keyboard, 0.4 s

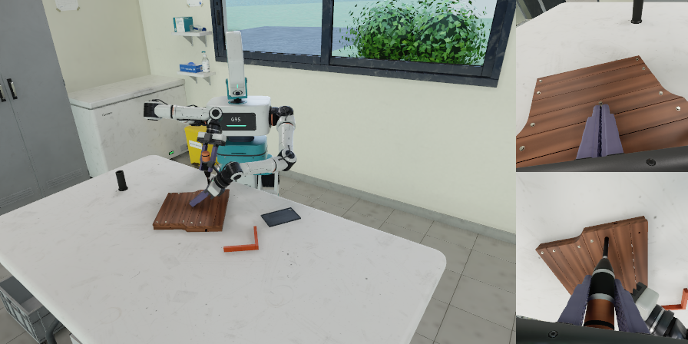R -272 717 1535, -21 84 -50, 92 0 -39, 36. L -325 828 1418, -76 64 11, 14 0 99, 2. Base. Camera 875, -2 44 90, 100 4 0

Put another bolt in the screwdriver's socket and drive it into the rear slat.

R> r2 x36 L> x2
